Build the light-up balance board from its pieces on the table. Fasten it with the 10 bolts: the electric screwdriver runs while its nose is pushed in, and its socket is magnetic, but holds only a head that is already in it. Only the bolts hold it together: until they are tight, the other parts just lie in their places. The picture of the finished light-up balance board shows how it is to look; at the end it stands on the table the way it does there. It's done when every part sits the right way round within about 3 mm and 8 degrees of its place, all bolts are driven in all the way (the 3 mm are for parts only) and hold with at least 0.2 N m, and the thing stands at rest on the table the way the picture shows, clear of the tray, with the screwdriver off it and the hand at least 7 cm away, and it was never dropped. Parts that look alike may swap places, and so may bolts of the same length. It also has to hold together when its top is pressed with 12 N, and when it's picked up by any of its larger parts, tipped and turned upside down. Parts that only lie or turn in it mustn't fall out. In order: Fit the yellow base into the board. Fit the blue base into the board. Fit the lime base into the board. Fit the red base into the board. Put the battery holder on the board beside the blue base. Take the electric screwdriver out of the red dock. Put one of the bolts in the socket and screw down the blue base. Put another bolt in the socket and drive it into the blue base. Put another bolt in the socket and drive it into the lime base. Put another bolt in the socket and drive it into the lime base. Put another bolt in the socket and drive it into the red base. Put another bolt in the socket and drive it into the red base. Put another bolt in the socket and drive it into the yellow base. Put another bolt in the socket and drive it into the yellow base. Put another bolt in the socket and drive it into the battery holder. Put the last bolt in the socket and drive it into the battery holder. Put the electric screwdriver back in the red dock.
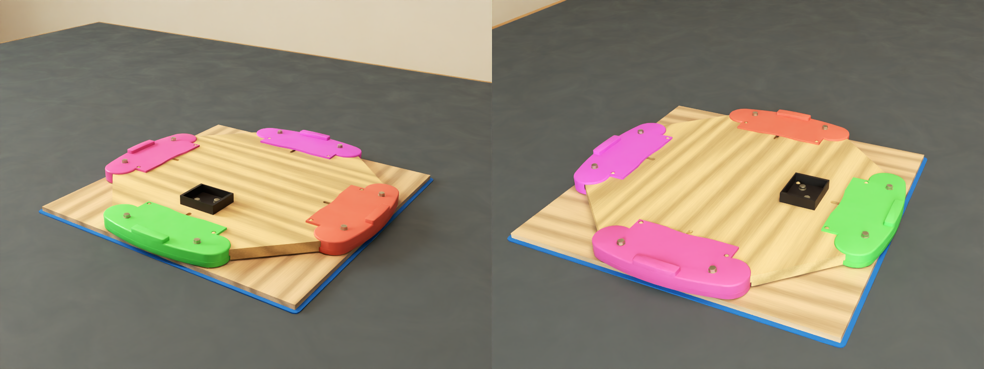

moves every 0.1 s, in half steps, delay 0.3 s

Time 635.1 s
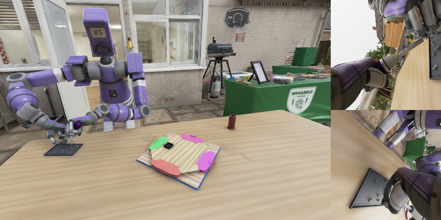C521 R364605416543570443553532579000t518539606i519552608m506544567r490541559e287533472 L393587395510556418571554545000t536435603i520464571m506465570r491469565e458594494

hold
hold
hold
hold
Lt497491494
hold
hold
Li501493484
hold
hold
Lt498491494
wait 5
Lm499490485
Li502493485
hold
Lm500490485r498488488
Rt501503498
hold
hold
hold
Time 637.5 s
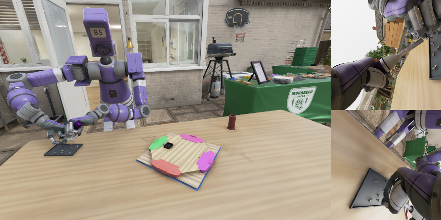C521 R364605416543570443553532579000t518539606i520552608m506544567r490541559e287533472 L394587395510556418571554545000t536435602i520464571m505465570r491469565e458594494

hold
hold
Lm501490485
Lr499487488
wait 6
Lt497492495
hold
Li503493484
Lm500490485r499487488
hold
hold
hold
hold
Li502493484
Lt498491495
R502498501
R502494501
R504490501 Lt498491494
R504490501 Lr499487489
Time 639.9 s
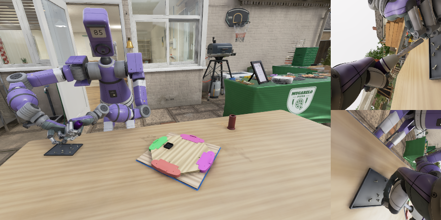C521 R364605416543570443553532579000t518539606i520552608m506544567r490541559e287533472 L394587395510556418571554545000t536435602i520464571m506465570r491469565e458594494

R504492500
R504494500
R504496500
R504498500
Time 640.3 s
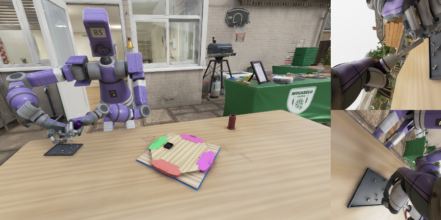C521 R365604416543570443553532579000t518539606i520552608m506544567r490541559e287533472 L394587395510556418571554545000t536435602i520464571m506465570r491469565e458594494

R503498499
R503498499
hold
R501498498
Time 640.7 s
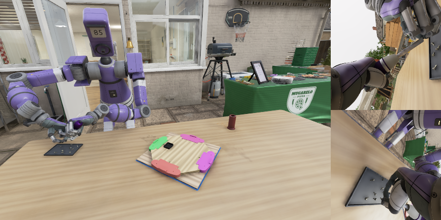C521 R366603416543570443553532579000t518539606i520551608m506544567r490541559e287533472 L394587395510556418571554545000t536435602i520464571m506465570r491469565e458594494

R501496498499500502500
R503496499501500503500 Lm499490484
R502498501503502503500
R502498501503502503500 Lt497491494
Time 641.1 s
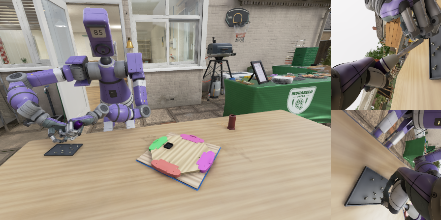C521 R366603416543570443553532579000t519539606i520551608m506544567r490541559e287533472 L394587395509556418571554545000t536435602i520464571m506465570r491469565e458594494

hold
R503498499501500503500 Lr499487488
R500500500496504505500 L501500503505496498500
R502502501485514507500t499503498 L504504506515486495500i501493484m500490485e484496492
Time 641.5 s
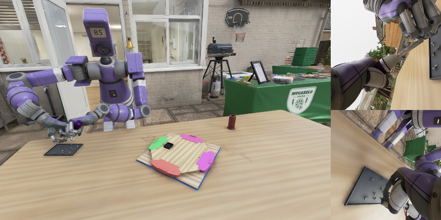C521 R366602416541571443553532579000t519539606i520552608m506544567r490541559e288533471 L394587395509556418571554545000t536435602i520464571m505465570r491469565e458594494

R501502503476522508500 L505506508524478492500
R501500503473524509500 L507504509529476492500
R504500501478520507500 L507504509524480492500m501490485
R504498501 L504502506
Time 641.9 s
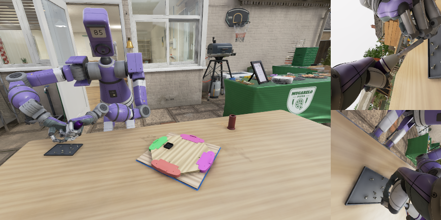C521 R366603415534569436556539573000t519539606i520552608m506544567r490541559e287532473 L395588395516561422569550552000t536435602i520464571m505465570r491469565e456594493

R502498501503498499500 L499500502500500500500r498487488
R498498499517486496500 L493494495485512505500
R499498497525476490500 L490492492476522508500i502493485
R499498497529472490500 L491492490471526510500
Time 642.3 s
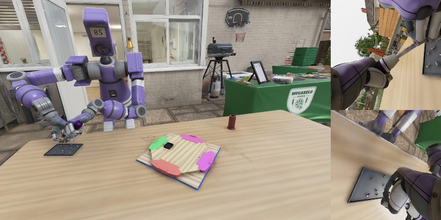C521 R366602415524561425562550561000t519539606i520552608m506544567r490541559e286532475 L396590397526569433565539565000t536435602i519464571m506465570r491469565e451593491

R499496497529472490500 L490490492471526510500
R499498497530472488500 L489490494469526510500
R500498496530472488500t499503499 L488490493470528512500r499487489
R500498496531472490500 L489490496470528512500
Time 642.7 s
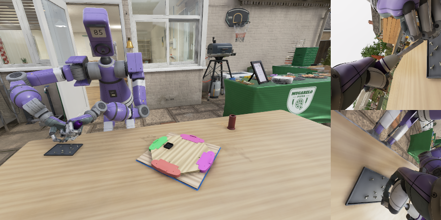C521 R366602416539571442554534577000t519539606i520552608m506544567r490541559e288533470 L394588395511557419571553547000t536435602i520464571m506465570r491469565e459594494

R501498496524478492500 L491490496475522510500m500490485
R501500498513488494500 L494494500488512504500
R500500500500500500500e501494496 L497498501500500500500
R501500503485514505500 L504504501515488495500
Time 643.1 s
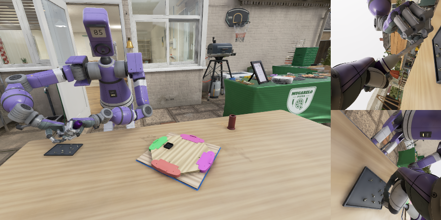C521 R366602416553578467539512591000t518539606i520552608m506544567r490541559e294536463 L391585393491538408572566520000t536435602i520464571m506465570r491469565e462595497

R500500504477522511500 L509508504524478492500
R502498505473524509500 L511508506529474492500
R501500503476522508500 L508508507527476491500
R504498501481518506500 L506506507520482493500
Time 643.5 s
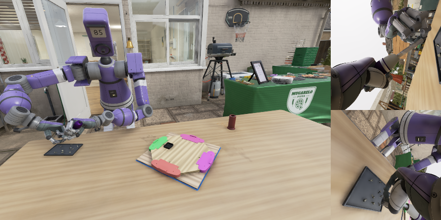C521 R366603416552577463542515590000t518539606i520552608m506544567r490541559e292534465 L391585393493541409573564523000t536435602i520464571m506465570r491469565e462594495

R504496500490510505500 L505502504512490496500i503493484
hold
R500500500498500499500 L499500502503498499500t498492495
R495504502
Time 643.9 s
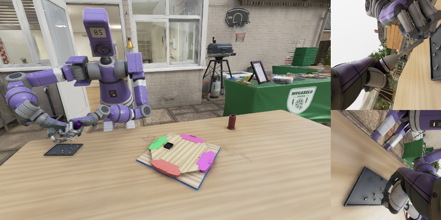C521 R366602416541572445552531579000t518539606i520552608m506544567r490541559e288532470 L393587394508554416571556543000t536435602i520464571m506465570r491469565e459594494

R490506503500500500500
R488510504
R485512505
R485514507
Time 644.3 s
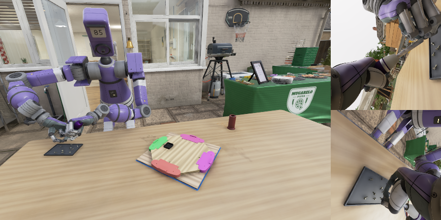C521 R366603416541572443553532578000t518539606i520552608m506544567r490541559e288532471 L393588395509556417571555544000t536435602i520464571m506465570r491469565e459594494

R487512506
R490512505
R492508504 Lm500490486
Li502493485
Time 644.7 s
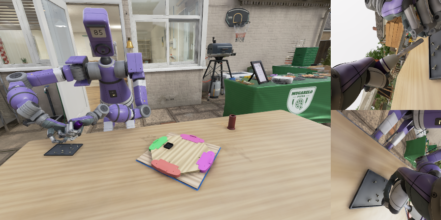C521 R363605417540572443553532579000t517539606i520552608m506544567r490541559e287533473 L393588395509555417571554545000t536435602i520464571m506465570r491469565e459594494

R498502499
hold
R500500500
Lr499487490
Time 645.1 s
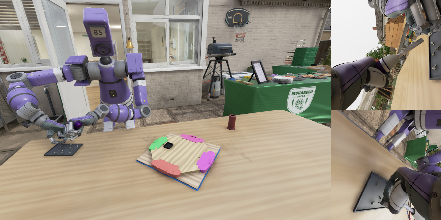C521 R362606417540572443553532579000t517539606i520552608m506544567r490541559e287533473 L393588395509555417571555545000t536435602i520464571m506465570r491469565e459594494

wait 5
R503498499
R508494496499498497500
R513492494498498495500
R510494495498498495500
